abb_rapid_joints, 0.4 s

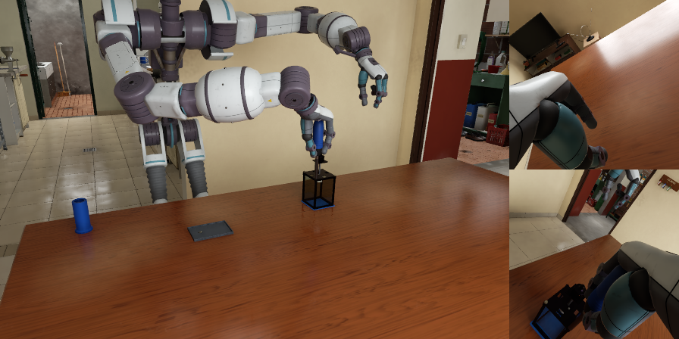R joints 85 0 -67 65 96 -72 -57, 675 301 203, -9 14 -99, -35 92 16, 16, tips 21 38 153, 33 75 154, 10 74 154. L joints 90 111 -81 118 76 -44 27, 476 648 295, 0 0 -100, -98 -18 0, 19, tips 21 -31 153, 23 -85 155, 8 -54 93. Torso joints 502. Base. Camera 1620 -302 522, -87 36 -33, 39 92 0
T_ROB_R: MoveAbsJ [84.6,0.3,-66.6,65.0,95.9,-72.3,-57.0], vmax, fine, tool0;
T_ROB_R: g_MoveTo 16.4;
T_ROB_R: Set_thumb [21.2,37.6,152.6];
T_ROB_R: Set_index [33.3,75.3,154.2];
T_ROB_R: Set_middle [9.6,73.7,154.4];
T_ROB_L: MoveAbsJ [90.1,110.8,-80.7,118.4,75.5,-44.0,26.7], vmax, fine, tool0;
T_ROB_L: g_MoveTo 18.6;
T_ROB_L: Set_thumb [21.4,-30.7,153.1];
T_ROB_L: Set_index [22.7,-85.0,155.1];
T_ROB_L: Set_middle [8.3,-54.4,92.8];
Set_torso [502.3];
Set_base [0.0,0.0,0.0];

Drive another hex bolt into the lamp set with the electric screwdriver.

T_ROB_R: MoveAbsJ [84.4,0.4,-66.7,65.0,95.7,-72.2,-57.1], vmax, fine, tool0;
T_ROB_R: g_MoveTo 1.8;
T_ROB_R: Set_thumb [24.1,58.1,146.3];
T_ROB_R: Set_index [31.0,60.3,148.1];
T_ROB_R: Set_middle [8.9,66.6,150.6];
T_ROB_L: MoveAbsJ [90.1,110.7,-80.6,118.3,75.6,-44.1,26.7], vmax, fine, tool0;
T_ROB_L: g_MoveTo 18.2;
T_ROB_L: Set_thumb [21.5,-30.4,153.2];
T_ROB_L: Set_index [22.7,-84.8,155.0];
T_ROB_L: Set_middle [8.0,-54.5,92.2];
Set_base [0.0,0.1,0.0];
